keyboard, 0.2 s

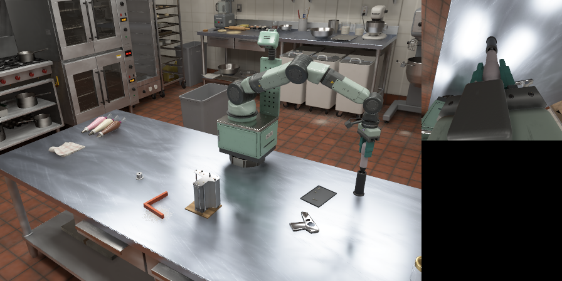R 635 735 1377, 0 100 0, 13 0 -99, 35. Camera 947, -2 43 90, 100 4 0

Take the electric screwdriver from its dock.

> r34 x34
